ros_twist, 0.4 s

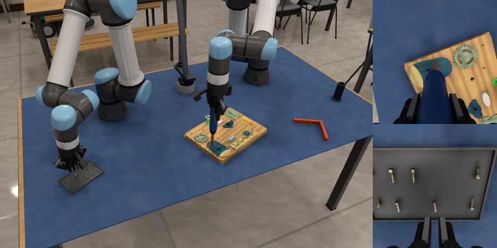R 411 -652 50, -18 -9 -98, 44 -90 0, 8. L 506 -95 210, -1 0 -100, -100 3 1, 32. Camera 1337 -579 925, -71 31 -63, 40 92 1

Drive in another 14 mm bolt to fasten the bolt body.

right_twist: {linear: {x: 0.000, y: 0.000, z: 0.000}, angular: {x: 0.00, y: 0.00, z: 0.00}}
right_gripper: {position: 0.009}
left_twist: {linear: {x: 0.000, y: 0.000, z: -0.001}, angular: {x: 0.00, y: 0.00, z: 0.00}}
left_gripper: {position: 0.000}
